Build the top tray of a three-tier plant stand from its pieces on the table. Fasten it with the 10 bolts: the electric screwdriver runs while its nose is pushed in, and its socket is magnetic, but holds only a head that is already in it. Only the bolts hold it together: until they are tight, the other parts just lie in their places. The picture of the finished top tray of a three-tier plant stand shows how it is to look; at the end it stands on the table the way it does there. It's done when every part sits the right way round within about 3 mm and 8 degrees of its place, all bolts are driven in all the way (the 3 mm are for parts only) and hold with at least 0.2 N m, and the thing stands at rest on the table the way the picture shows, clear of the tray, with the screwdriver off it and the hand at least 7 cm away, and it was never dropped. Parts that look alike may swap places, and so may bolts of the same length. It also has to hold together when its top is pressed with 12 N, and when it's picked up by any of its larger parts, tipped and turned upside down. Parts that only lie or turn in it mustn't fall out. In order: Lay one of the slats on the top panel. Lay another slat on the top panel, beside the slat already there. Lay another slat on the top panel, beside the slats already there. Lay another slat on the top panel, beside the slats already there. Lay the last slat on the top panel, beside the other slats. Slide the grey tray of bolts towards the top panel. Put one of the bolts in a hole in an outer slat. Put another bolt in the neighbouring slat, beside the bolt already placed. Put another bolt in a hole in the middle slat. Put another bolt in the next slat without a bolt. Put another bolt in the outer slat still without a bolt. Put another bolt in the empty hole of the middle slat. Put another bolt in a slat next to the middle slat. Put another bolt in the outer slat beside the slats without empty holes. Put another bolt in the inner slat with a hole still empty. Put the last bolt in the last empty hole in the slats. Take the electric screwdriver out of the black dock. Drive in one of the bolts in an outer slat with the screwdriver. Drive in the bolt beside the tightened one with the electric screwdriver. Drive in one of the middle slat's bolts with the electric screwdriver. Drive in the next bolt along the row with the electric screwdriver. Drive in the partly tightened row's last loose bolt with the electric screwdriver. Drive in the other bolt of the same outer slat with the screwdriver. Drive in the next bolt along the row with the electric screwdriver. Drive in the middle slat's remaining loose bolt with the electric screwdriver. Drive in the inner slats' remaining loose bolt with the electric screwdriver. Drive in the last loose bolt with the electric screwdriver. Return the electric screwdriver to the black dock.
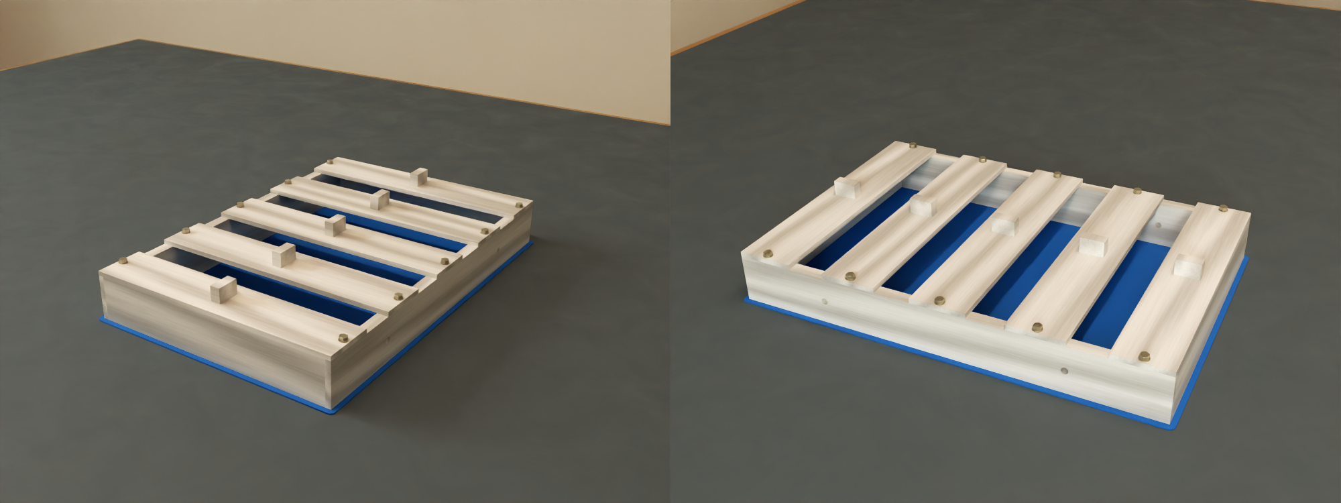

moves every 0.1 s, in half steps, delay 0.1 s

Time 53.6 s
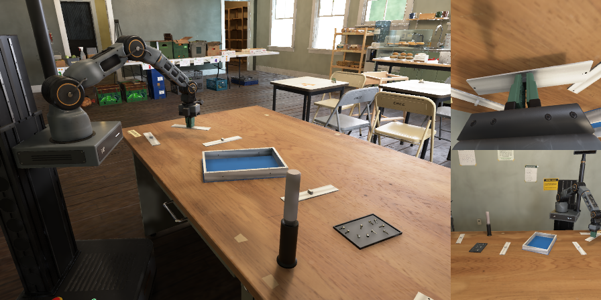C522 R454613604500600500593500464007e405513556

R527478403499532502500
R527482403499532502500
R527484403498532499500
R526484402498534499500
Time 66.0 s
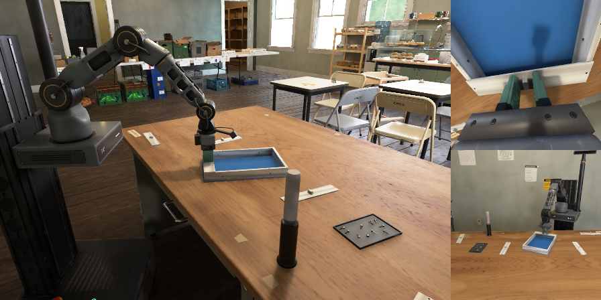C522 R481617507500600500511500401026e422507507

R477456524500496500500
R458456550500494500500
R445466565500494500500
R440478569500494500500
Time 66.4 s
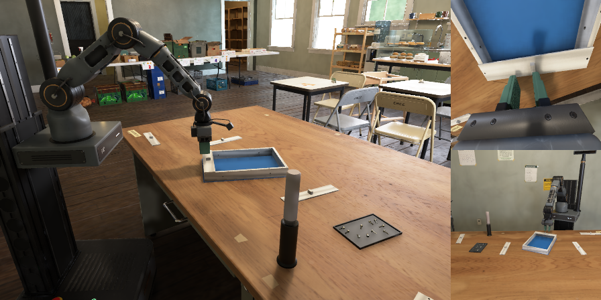C522 R475608515500600500514500401026e414497512

R436488572502492501500
R434490575502492501500
R434492575500492500500
R433492577500490500500
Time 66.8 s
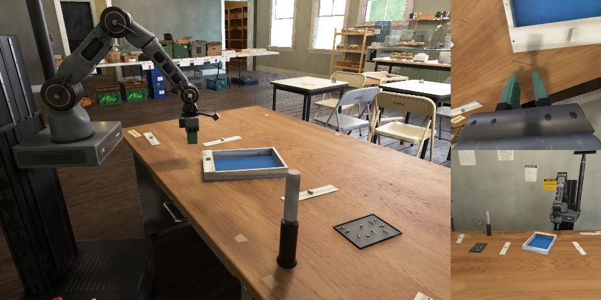C522 R463605529500600500519500402026e408491517

R435496578500490500500
R435498578500490500500
R433500577502490501500
R431500578502490501500
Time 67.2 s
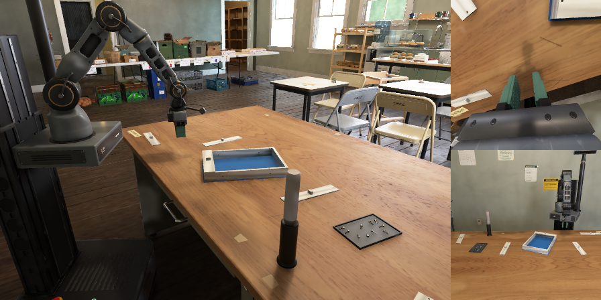C522 R448604546501600500526500403026e400487526

R429504577501492503500
R431510578499492502500
R432514579500490500500
R433516577502490501500
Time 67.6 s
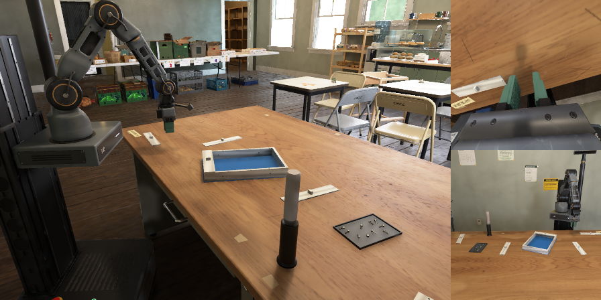C522 R431605565500600499533499406026e392486537

R435516578502492501500
R437518579500492500500
R438520577500492500500
R439522576502492501500
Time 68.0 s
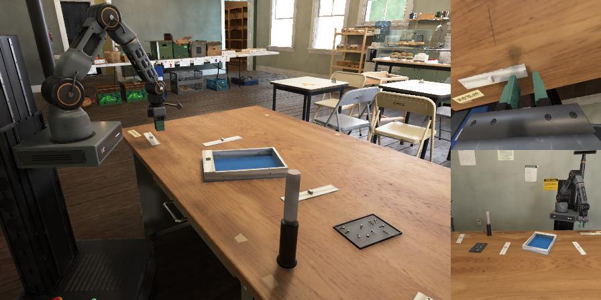C522 R419608579500600500539499408026e388488544

R440530569502492501500
R445538565502492501500
R458540550
R474538529500498500500
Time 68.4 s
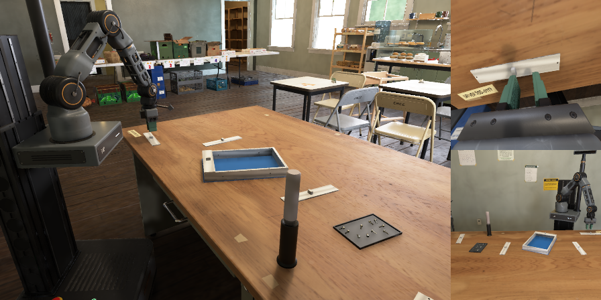C522 R406615595500600500544500410026e383493555

R490532513
R500524504502498501500
R503514502
hold
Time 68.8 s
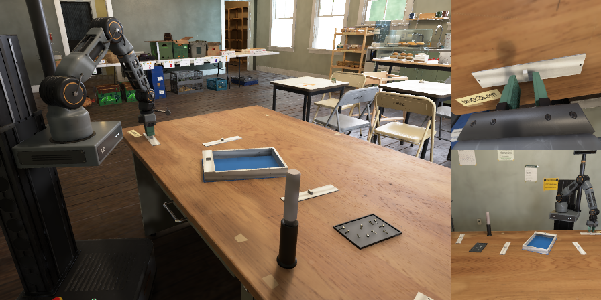C522 R402622599500600500545500411026e383499561

R500500500
hold
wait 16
R500506500
R501512498
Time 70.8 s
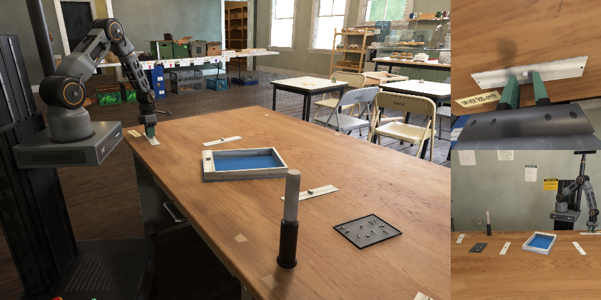C522 R403622599500600500545500411026e383499561

R503514499
R502512501
R500510500
R500506500
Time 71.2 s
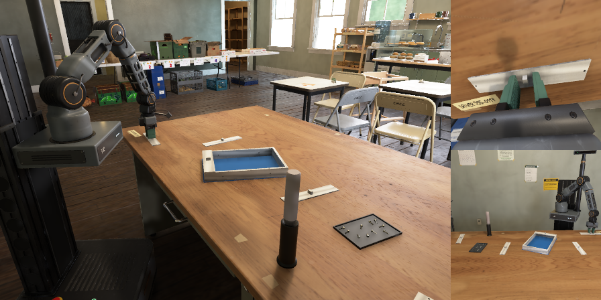C522 R403625599500600500545500411026e384501562

R500502500
hold
R500500500500500500474
hold
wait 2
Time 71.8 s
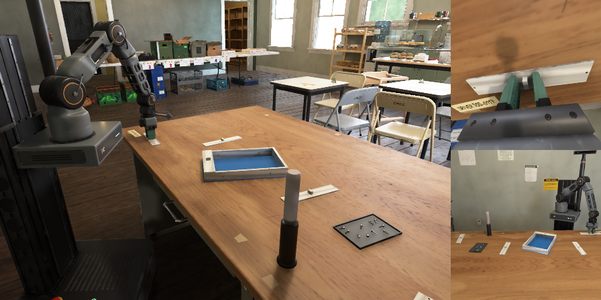C522 R403626599500600500545500411026e384502563

hold
hold
hold
hold
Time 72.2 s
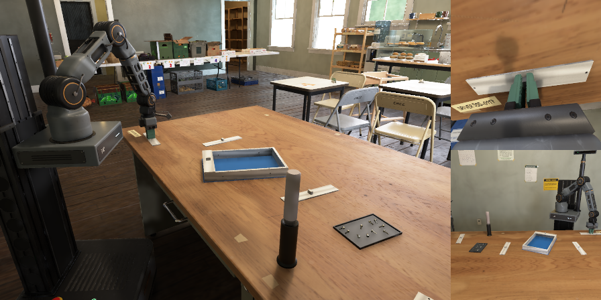C522 R403626599500600500545500411007e384502563

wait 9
R501490498
R505472496500502500500
R518456485
R540450465500504500500
